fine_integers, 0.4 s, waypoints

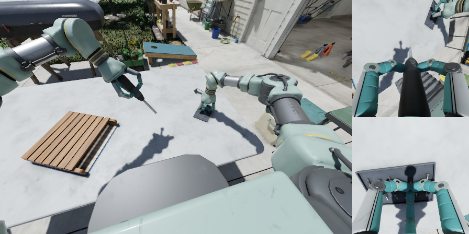R 578 -356 764, 0 0 -100, 18 -98 0, 2, tips 0 -9 133, 7 4 133, -8 5 133. L 527 44 1033, -18 -48 -86, 22 -87 44, 27, tips 0 23 132, 17 -9 132, -20 -11 132. Base. Head -15 50. Camera 101 -21 1352, 61 -16 -77, -26 -97 0
57779,-35620,76401,31274,2776,-60,218,0,-915,13287,747,444,13307,-827,454,13266,52709,4366,103311,26270,2324,-3134,2735,0,2349,13238,1683,-942,13244,-1960,-1053,13237,0,0,0,-2615,8806

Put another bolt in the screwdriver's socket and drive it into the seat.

57775,-35613,76406,31273,2776,-61,1199,0,-1372,13298,1193,724,13308,-1247,736,13261,52702,4405,103407,26309,2411,-3140,1299,0,692,12081,-115,252,11755,-168,176,11838,-11,39,5,-2437,8807
